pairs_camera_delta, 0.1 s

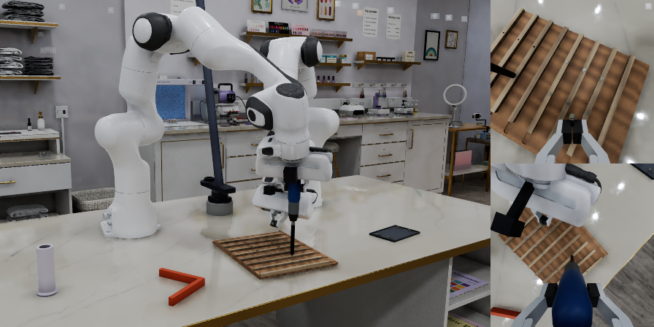R 133 63 1356, 8 86 50, 96 7 -27, 34. L 91 178 1508, -37 88 -32, -80 -12 59, 2. Camera 509, 1 -98 -17

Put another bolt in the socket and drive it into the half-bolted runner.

R: position x=+0 y=+2 z=+1 rotation rx=-0.2 ry=-0.1 rz=-0.1 grip=-34 | L: position x=-15 y=+19 z=-19 rotation rx=-0.5 ry=+0.2 rz=-0.1 grip=+1
